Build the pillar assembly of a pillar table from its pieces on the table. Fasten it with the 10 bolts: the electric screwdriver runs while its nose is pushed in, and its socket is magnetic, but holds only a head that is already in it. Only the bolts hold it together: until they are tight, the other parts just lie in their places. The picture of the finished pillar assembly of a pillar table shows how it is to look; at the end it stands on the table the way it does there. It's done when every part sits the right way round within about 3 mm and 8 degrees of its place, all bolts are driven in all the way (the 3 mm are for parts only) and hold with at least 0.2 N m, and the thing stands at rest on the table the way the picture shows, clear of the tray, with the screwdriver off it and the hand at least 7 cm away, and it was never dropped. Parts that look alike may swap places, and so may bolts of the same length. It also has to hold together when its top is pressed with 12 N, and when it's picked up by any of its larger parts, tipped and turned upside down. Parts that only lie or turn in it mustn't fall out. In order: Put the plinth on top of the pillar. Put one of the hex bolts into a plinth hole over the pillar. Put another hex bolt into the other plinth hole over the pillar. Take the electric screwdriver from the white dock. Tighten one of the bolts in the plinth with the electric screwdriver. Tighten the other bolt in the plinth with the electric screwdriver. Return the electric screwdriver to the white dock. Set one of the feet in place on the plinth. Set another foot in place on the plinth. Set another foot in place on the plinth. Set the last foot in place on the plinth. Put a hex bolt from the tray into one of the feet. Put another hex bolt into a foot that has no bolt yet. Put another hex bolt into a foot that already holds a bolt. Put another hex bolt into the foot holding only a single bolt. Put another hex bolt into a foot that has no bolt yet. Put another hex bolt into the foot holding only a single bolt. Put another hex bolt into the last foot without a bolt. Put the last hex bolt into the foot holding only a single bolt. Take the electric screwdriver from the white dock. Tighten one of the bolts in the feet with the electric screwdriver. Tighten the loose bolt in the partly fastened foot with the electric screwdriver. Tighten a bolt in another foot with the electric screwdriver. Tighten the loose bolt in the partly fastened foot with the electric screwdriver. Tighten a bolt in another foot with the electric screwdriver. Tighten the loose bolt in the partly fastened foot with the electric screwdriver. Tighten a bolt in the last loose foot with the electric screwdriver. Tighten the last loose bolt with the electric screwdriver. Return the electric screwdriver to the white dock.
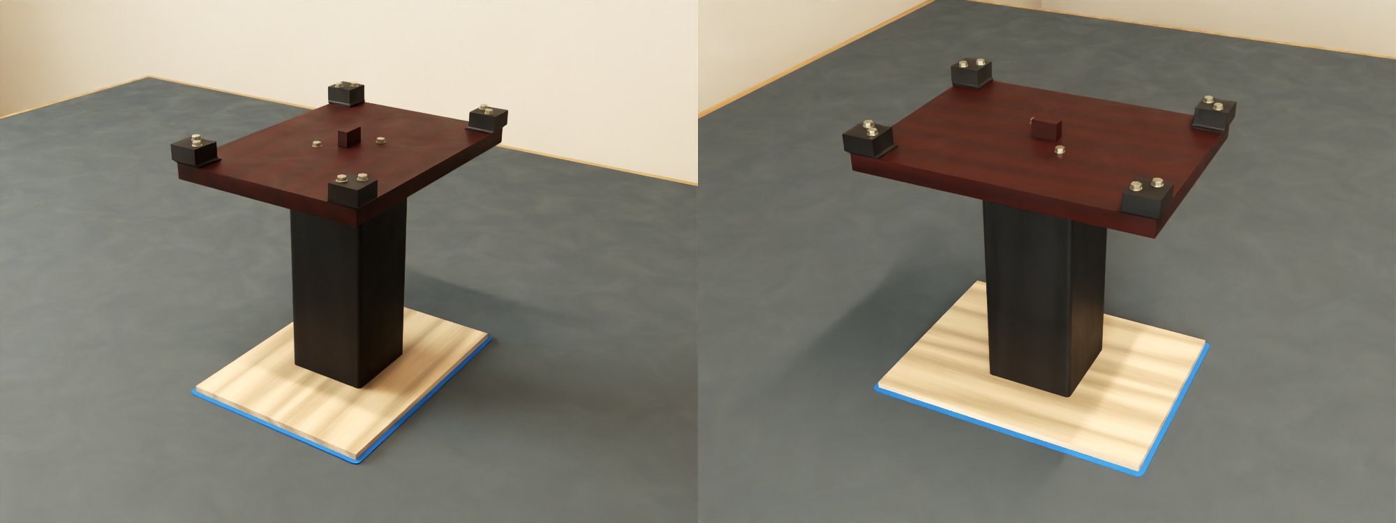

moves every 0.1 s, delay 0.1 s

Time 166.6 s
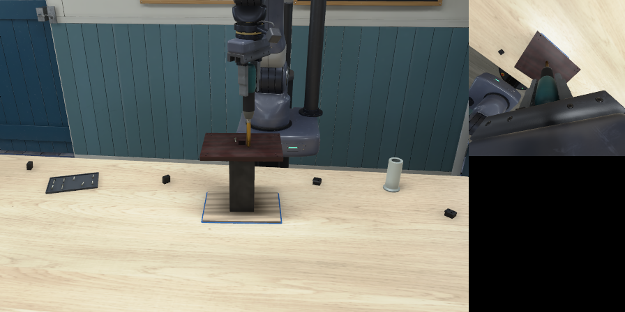C525 R508575504500600500441500419035e522505586

hold
hold
hold
hold
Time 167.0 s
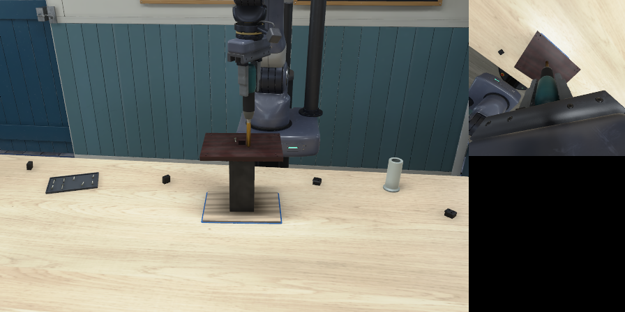C525 R508575504500600500441500419035e522505586

hold
R500503501
R500504500
hold
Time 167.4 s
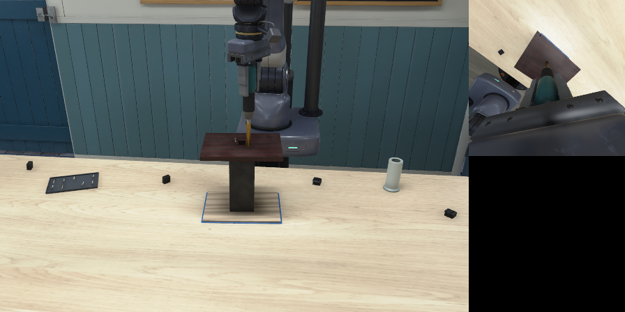C525 R508575504500600500441500419035e523505586

hold
hold
hold
R499503500
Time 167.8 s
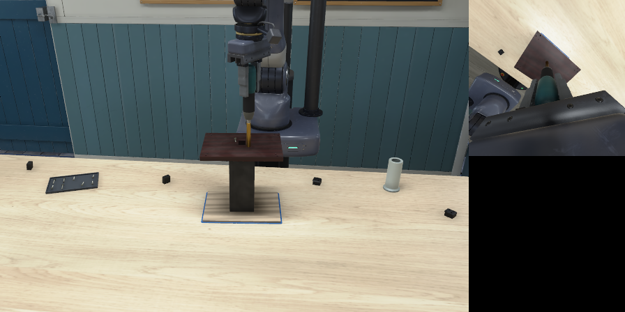C525 R508575504500600500441500419035e522505586

R499504500
hold
hold
hold
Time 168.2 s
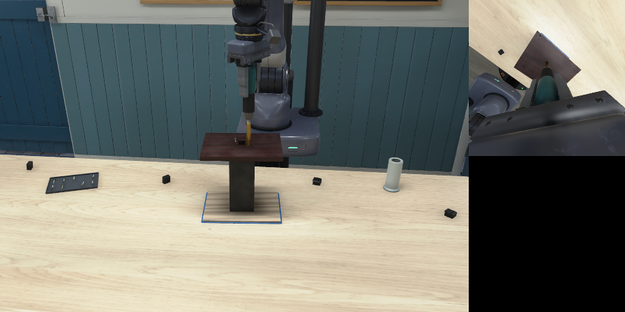C525 R508575504500600500441501419035e522505586

hold
hold
hold
hold
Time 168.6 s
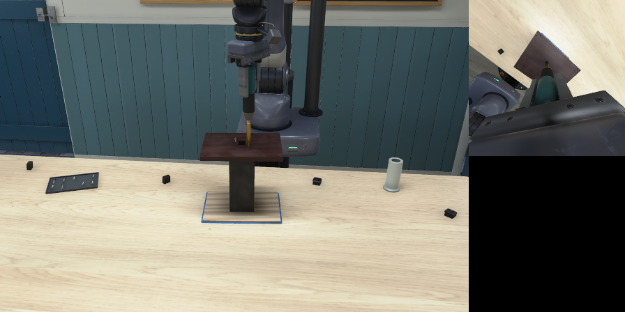C525 R508575504500600500442500418035e522505586

hold
hold
hold
hold
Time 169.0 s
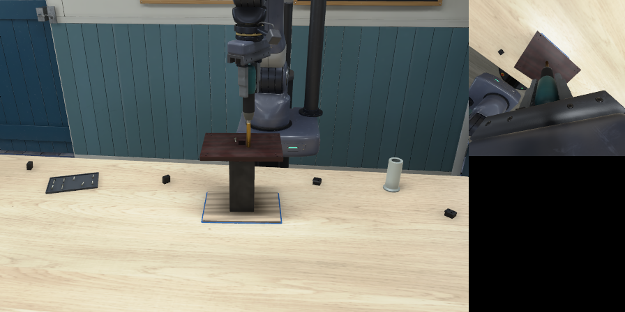C525 R508575504500600500441500419035e522505586

hold
hold
hold
hold
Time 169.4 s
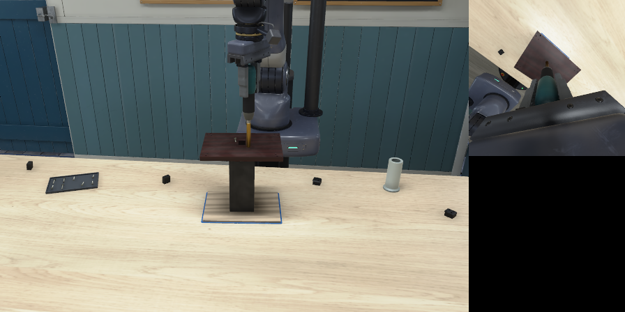C525 R508575504500600500441500419035e522505586

hold
hold
hold
hold
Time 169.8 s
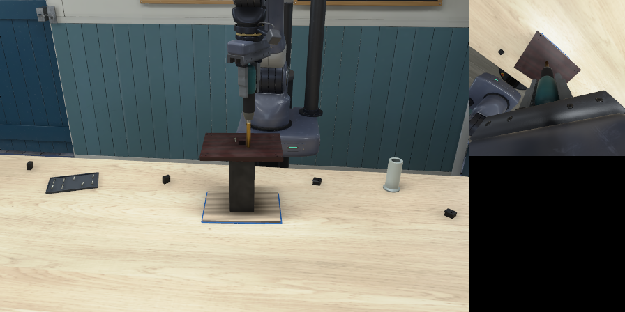C525 R508575504500600500441501419035e522505586

R499502500
R499500500
R499496500
R500493500
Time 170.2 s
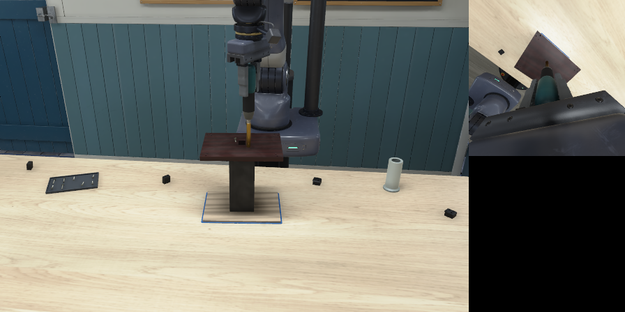C525 R508575504501600501441501419035e522505586

R499488501
R497483503
R493483508
R489484512
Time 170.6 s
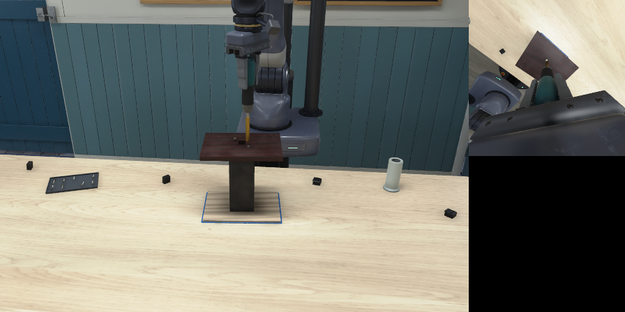C525 R507570504500600500441500419035e522505587

R486485515
R486488516
R489494513
R493498508
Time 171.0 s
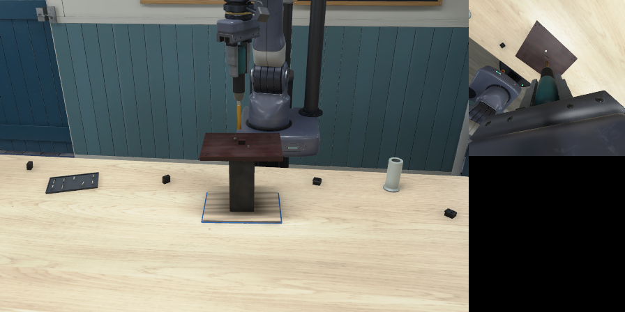C525 R501564511500600500441500419035e522504592

R497500503
R499501501
hold
hold
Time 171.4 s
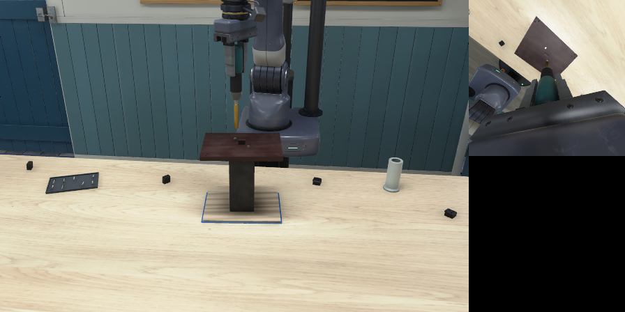C525 R500565512500600500441500419035e522504593

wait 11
R498503502
R497508504
R497510504
R499511502
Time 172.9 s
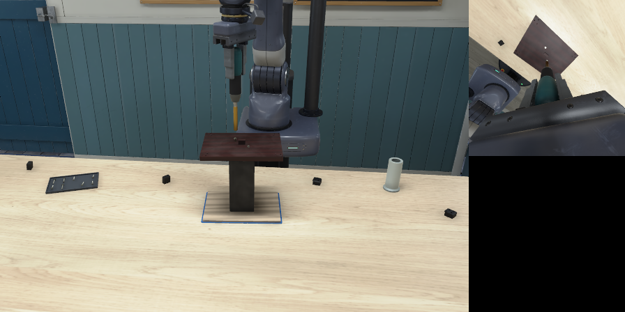C525 R499567512500600500441500419035e522504593

R500510501
R500506501
R500502501
hold
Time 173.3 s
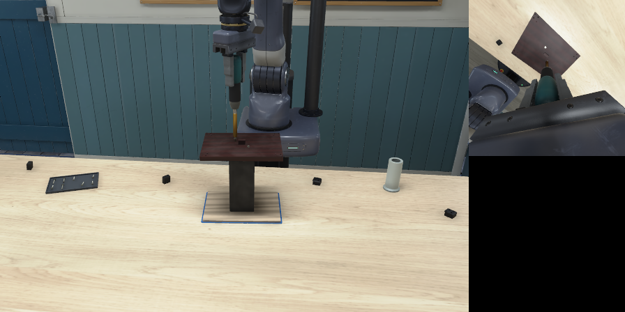C525 R499571513500600500441500419035e522504593

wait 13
R499500500
hold
hold
hold
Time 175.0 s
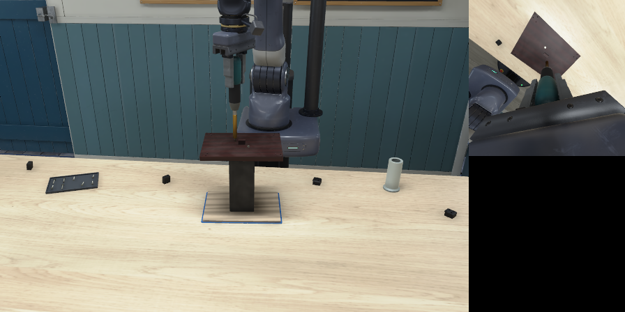C525 R499572513500600500441500419035e522504593

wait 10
R500500500
R500501500
R500502500
R499503501
R499504501
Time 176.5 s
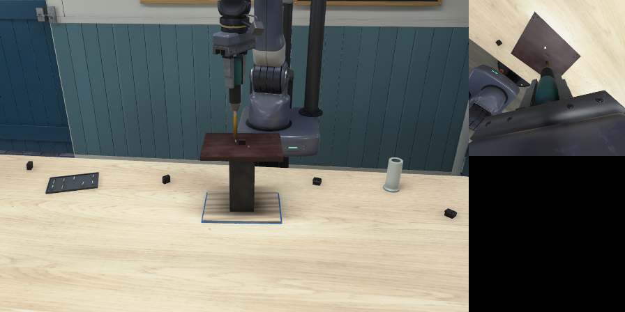C525 R499572512500600500441501419035e522504593

R500504500
R500504500
hold
hold
